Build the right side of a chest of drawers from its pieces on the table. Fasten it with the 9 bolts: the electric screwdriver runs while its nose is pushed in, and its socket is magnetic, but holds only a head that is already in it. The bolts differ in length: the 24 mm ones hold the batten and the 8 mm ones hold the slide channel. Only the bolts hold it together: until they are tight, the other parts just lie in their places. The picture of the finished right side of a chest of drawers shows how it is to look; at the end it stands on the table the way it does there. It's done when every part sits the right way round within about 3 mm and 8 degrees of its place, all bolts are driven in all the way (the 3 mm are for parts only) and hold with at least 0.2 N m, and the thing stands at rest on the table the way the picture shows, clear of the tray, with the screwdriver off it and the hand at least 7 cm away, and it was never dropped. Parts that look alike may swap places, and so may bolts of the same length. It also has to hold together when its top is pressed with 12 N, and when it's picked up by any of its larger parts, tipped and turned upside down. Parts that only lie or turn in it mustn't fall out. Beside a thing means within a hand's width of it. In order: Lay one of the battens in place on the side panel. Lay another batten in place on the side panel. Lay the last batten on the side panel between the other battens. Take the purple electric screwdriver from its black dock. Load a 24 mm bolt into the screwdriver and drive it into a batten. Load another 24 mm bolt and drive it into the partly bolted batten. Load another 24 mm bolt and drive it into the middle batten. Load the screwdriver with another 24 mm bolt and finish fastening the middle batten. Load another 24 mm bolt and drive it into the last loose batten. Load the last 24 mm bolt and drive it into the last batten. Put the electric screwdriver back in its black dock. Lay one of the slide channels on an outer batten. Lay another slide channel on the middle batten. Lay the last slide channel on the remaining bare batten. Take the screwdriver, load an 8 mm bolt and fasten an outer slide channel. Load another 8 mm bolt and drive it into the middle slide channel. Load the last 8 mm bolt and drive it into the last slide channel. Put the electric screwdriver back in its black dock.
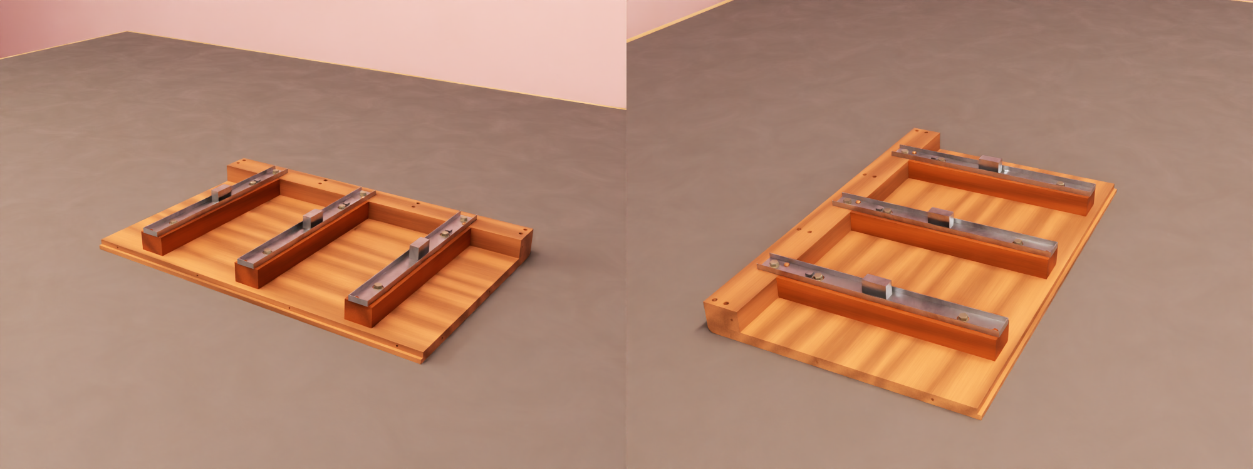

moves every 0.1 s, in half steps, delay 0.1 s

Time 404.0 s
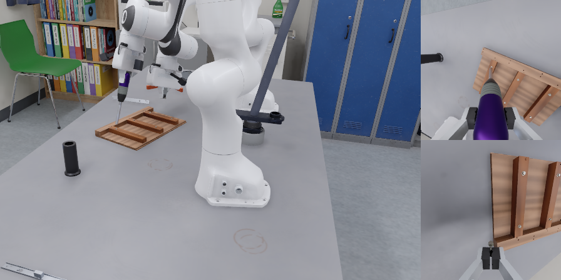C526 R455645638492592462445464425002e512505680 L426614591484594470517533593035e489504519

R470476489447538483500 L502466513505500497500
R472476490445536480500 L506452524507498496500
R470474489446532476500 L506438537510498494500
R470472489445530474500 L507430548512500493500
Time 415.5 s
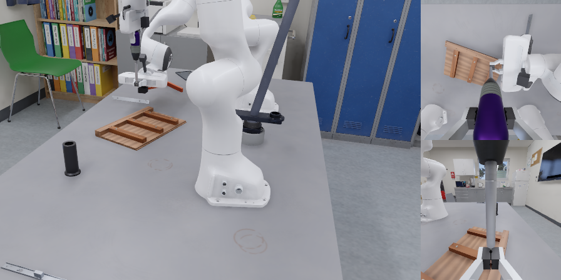C526 R431625621480495402402500520001e500541725 L432583622501600499520500598035e490504521

hold
hold
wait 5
L499498498
R501500502513500498500 L499498496
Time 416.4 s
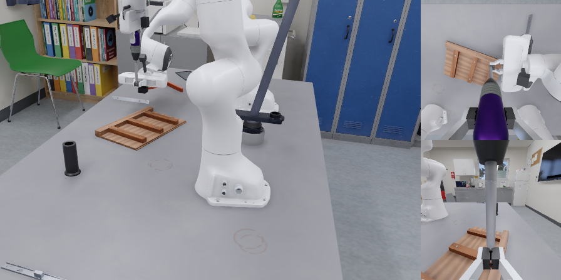C526 R431625621480495402402500520001e500541725 L432583622501600499520500598035e490504521

R503500505529500494500
R501498504537500494500
R501498504537500494500 L500502500
R501498502524500496500 L501506498
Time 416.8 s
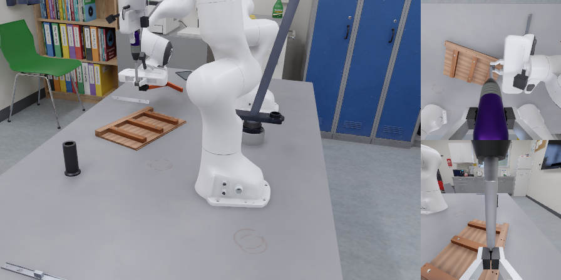C526 R431626621480512403402500520001e502531719 L432583622502600500520499598035e490504520

L502510499
R499500502500500500490 L500510500
L502508501
R499496498485500502500 L502508501
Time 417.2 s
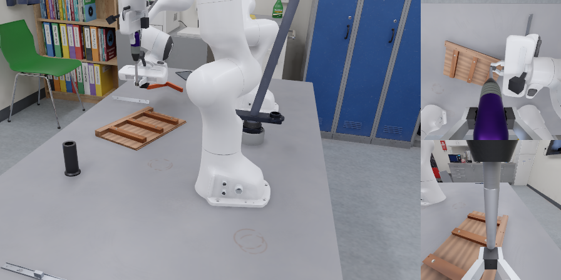C526 R431626622480524405402500520000e504526714 L432584622501600500520500598035e490504520

R499496496469500506500e488558549 L501506502
R499498498462500508500 L501500504
R499498496462500508500 L501492504
R499498496476500506500
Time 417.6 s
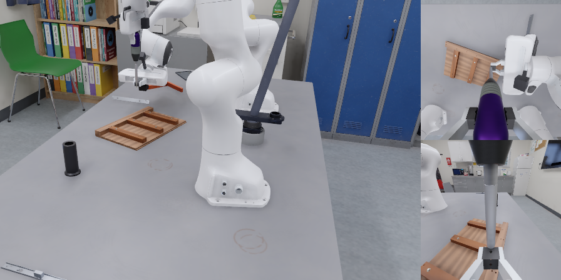C526 R431626621480506402402500520001e502535722 L432584622501600499520501598035e490504521

L501496502
R501498498498500499500
R500500500501500498505
hold
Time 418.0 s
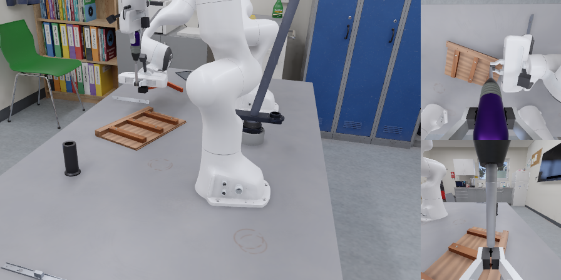C526 R431625621480495402402500520002e500541725 L432583622501600498520502598035e490504521

R498500499500500500500
hold
hold
hold
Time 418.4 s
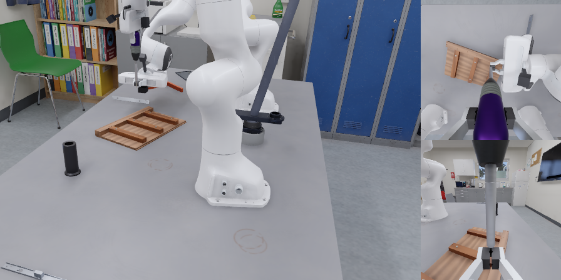C526 R431625621480495402402500520002e500541725 L432583622501600498520501598035e490504521

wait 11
R501502498500500500515
R501502498500500500514
hold
L498498499
R501500504
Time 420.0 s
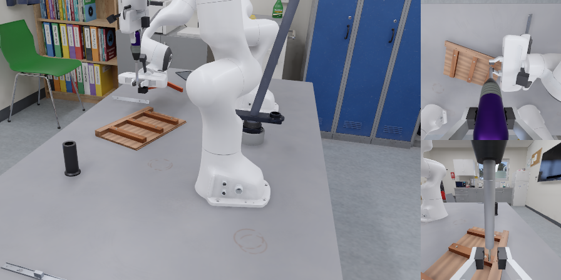C526 R431626621480495402402500520016e500541725 L432583622501600499520500598035e490504521

R503500511
R503500520502500501500
R504500530504500501500
R504502538510500507540 L499500496
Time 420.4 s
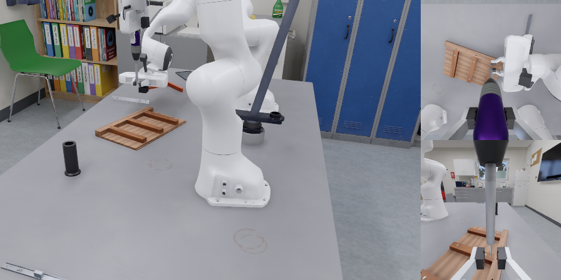C526 R432626623480495402402500520016e501540726 L432583622501600499520500598035e490504521

R503508542518500511540 L501502488
R497510539528498518540 L503504474
R491512533537496523529 L507508460
R487510525546494528500 L510514444
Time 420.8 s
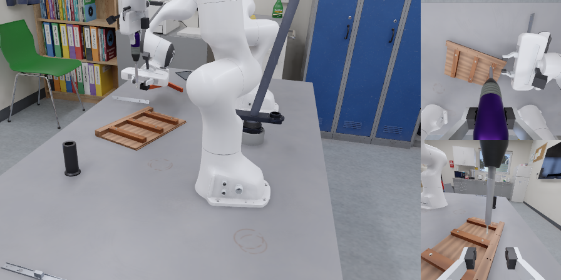C526 R432627631480506402402490519046e506534724 L432584619501600499520500598035e491503519

R484512520551490531500 L511518430
R483512516553486532500 L513518418
R481514515555484532500 L517520411
R481514515556480530500 L519520410
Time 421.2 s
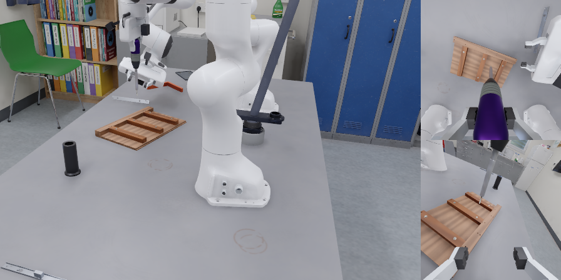C526 R429630636482536408407464504060e507522714 L434588605501600500520500598035e499500512

R481514515554476528500 L521522412
R481514517555474526500 L518524414
R480512519556470524500 L518526416
R480512519555468520500 L515526417
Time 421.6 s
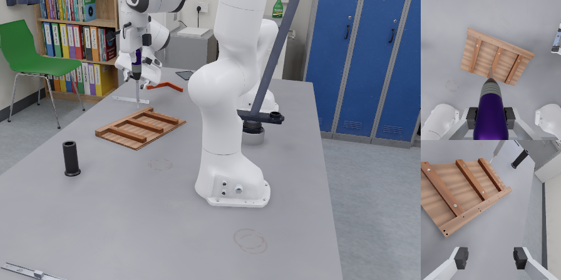C526 R425633640486566426419450471060e507514700 L438593587501600500520500598035e511497503

R480512519553466517500 L514526423
R482512520554462515500 L514528435
R482510520552460513500 L510530449
R482510520550460508500 L508530465
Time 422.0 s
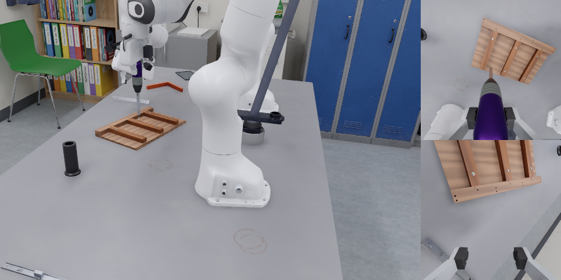C526 R421635645492588453438459433060e505510686 L441599570501600500520500598035e519497496

R484510520548460505500 L505528481499500502500
R487510517545462502500 L502524492499500502500
R488506513537468500500 L501518498
R490506512528476498500 L500510500
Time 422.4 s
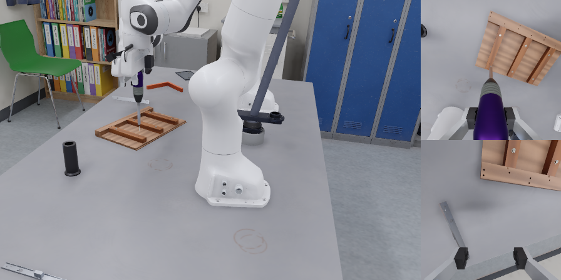C526 R417637649498599484463484408060e503510676 L443606565501600500520500598035e519497496

R493506509520484497500
R496506505513490499500
hold
hold
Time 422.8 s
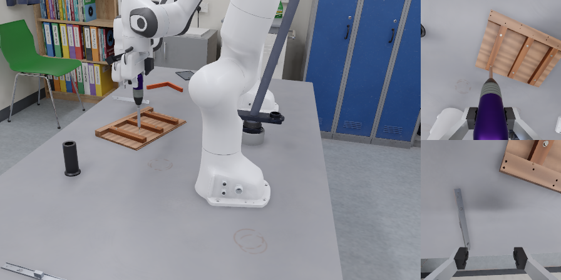C526 R415638651500600500477500403060e501511673 L443607565501600499520500598035e519497496

hold
hold
hold
hold
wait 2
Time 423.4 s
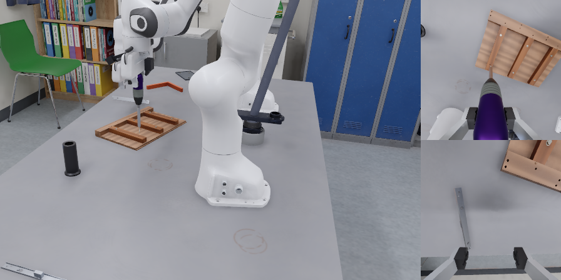C526 R415638651500600500476500403060e501511673 L443607565501600499520500598035e519497496

hold
hold
hold
hold
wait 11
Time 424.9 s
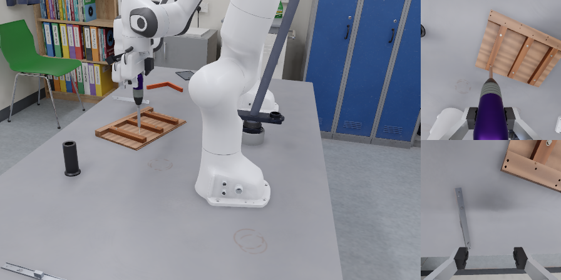C526 R415638651500600500476500403060e501511673 L443607565501600499520500598035e519497496

hold
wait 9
L497498497
L495500496
L497506497
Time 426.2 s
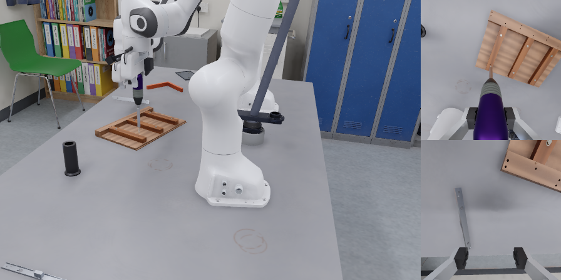C526 R415638651500600500476500403060e501511673 L442607565501600499520500598035e518497496

L498510499
L500510500
L500508500
L501508498
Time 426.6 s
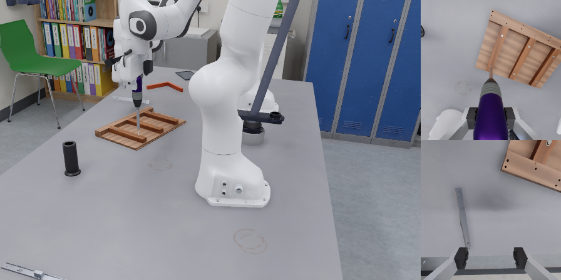C526 R415638651500600500476500403060e501511673 L442610565501600499520500598035e517497497

L501508498
L500508500
L500508500
L500508500
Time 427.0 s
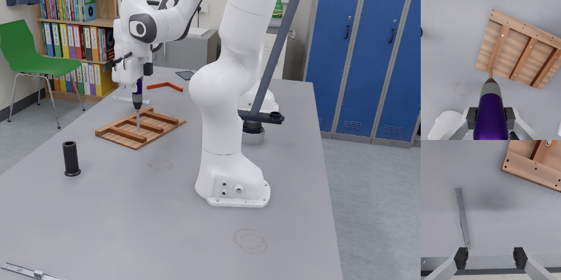C526 R415638651500600500476500403060e501511673 L442612565501600499520501598035e516497498

L500504500
hold
L500498500
hold
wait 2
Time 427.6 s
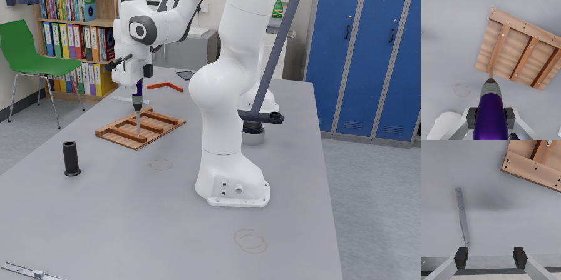C526 R415638651500600500476500403060e501511673 L442613565501600499520500598035e515497499

L500500500
L500504500
L500506500
L500506500
L500506500
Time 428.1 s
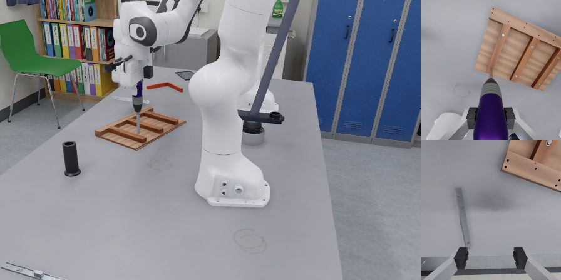C526 R415638651500600500476500403060e501511673 L442614565501600499520500598035e514497499

L500506500
L500506500
L500506500
L500508500
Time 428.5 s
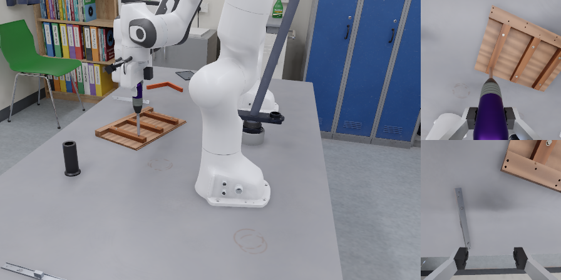C526 R415638651500600500476500403060e501511673 L442615565501600499520501598035e513497500

hold
L501506498
L501508498
hold
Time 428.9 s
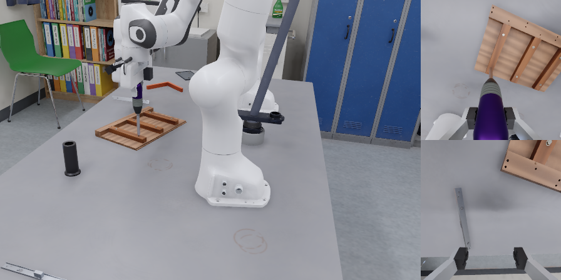C526 R415638651500600500476500403060e501511673 L442616565501600499520500598035e513497500

hold
L501508498
hold
hold
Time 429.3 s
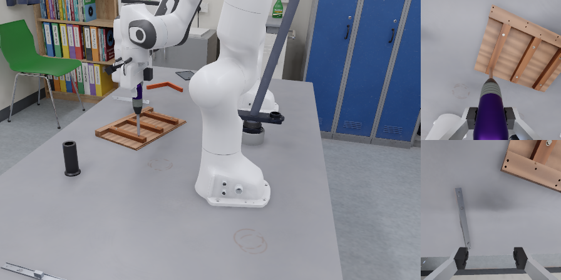C526 R415638651500600500476500403060e501511673 L442616565501600499520500598035e513497500

L500508500
hold
hold
L501508498
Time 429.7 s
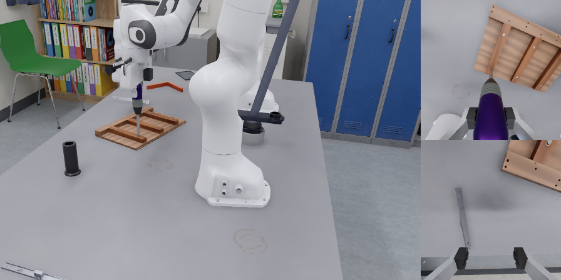C526 R415638651500600500476500403060e501511673 L442616565501600499520501598035e512497500

hold
L501510498
hold
hold
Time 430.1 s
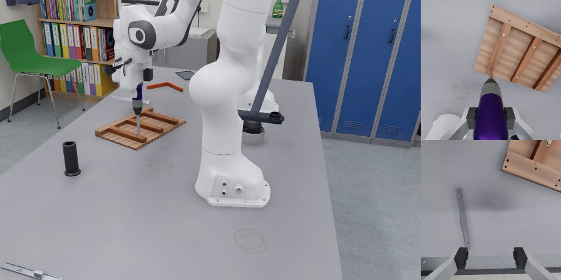C526 R415638651500600500476500403060e501511673 L442616565501600499520500598035e512497500

hold
hold
L501510498
hold
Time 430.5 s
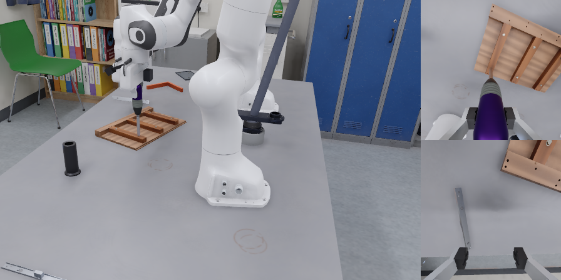C526 R415638651500600500476500403060e501511673 L442617565501600499520500598034e512497500

hold
hold
hold
hold
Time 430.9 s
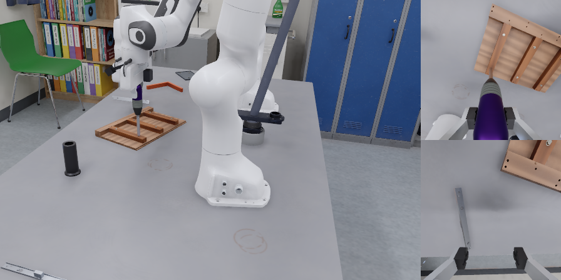C526 R415638651500600500476500403060e501511673 L442617565501600499520500598035e512497500

hold
L502510499
hold
hold
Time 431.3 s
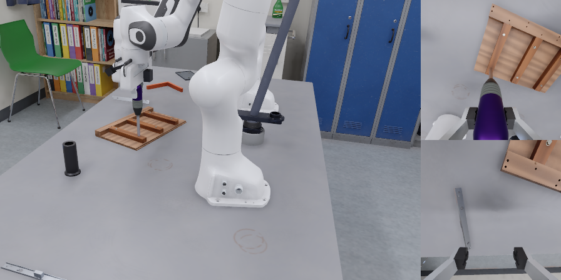C526 R415638651500600500476500403060e501511673 L442617565501600499520501598035e512497501

hold
hold
hold
hold
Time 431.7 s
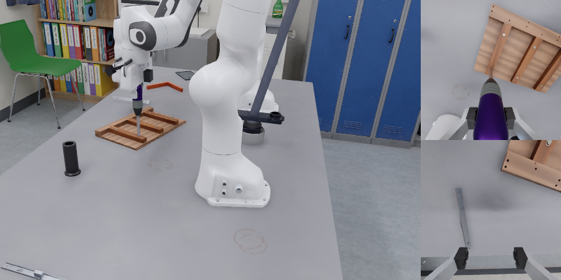C526 R415638651500600500476500403060e501511673 L442617565501600499520500598035e512497501

L500510500
hold
hold
hold
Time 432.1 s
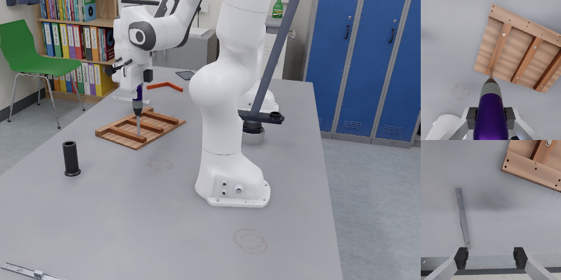C526 R415638651500600500476500403060e501511673 L442617565501600499520501598035e511497501

hold
L501508498
hold
L501508498
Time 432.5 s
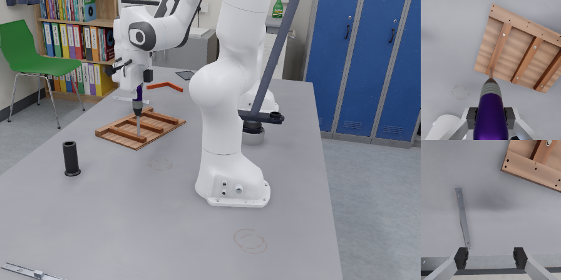C526 R415638651500600500476500403060e501511673 L442617565501600499520501598035e511497501

hold
hold
hold
hold
